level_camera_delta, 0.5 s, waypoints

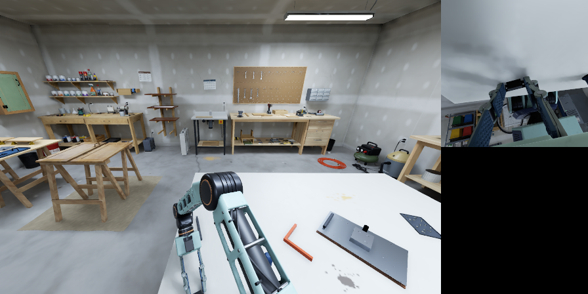R -92 696 316, 27 71 -65, 92 0 39, 43. Base. Camera 720, 0 37 93, 100 0 0

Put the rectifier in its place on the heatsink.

R500501500500501500479 B500499500
